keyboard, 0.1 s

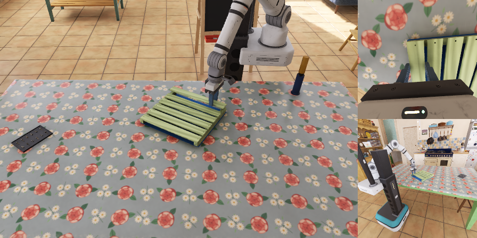R 170 856 1168, 0 100 -1, -52 0 -85, 39. Base. Camera 1672, 0 64 77, 100 0 0

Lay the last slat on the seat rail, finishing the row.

> f1 w1 x15
